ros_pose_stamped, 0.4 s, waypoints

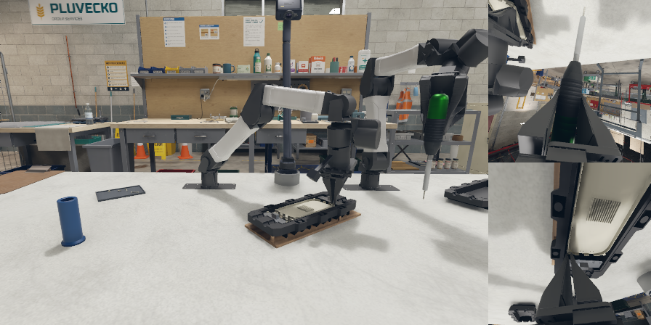R 336 81 55, -19 14 -97, -57 -82 0, 5. L 406 273 252, 60 -57 -57, 69 72 0, 35. Camera 1019 -143 312, -97 -3 -22, -3 100 0
right_pose: {position: {x: 0.3356, y: 0.0815, z: 0.0551}, orientation: {x: -0.948, y: 0.295, z: 0.114, w: 0.037}}
right_gripper: {position: 0.0050}
left_pose: {position: {x: 0.4056, y: 0.2729, z: 0.2524}, orientation: {x: 0.328, y: 0.823, z: -0.174, w: 0.431}}
left_gripper: {position: 0.0352}

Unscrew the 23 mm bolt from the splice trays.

right_pose: {position: {x: 0.3358, y: 0.0815, z: 0.0549}, orientation: {x: -0.948, y: 0.296, z: 0.114, w: 0.037}}
right_gripper: {position: 0.0023}
left_pose: {position: {x: 0.4057, y: 0.2728, z: 0.2524}, orientation: {x: 0.328, y: 0.823, z: -0.174, w: 0.431}}
left_gripper: {position: 0.0249}
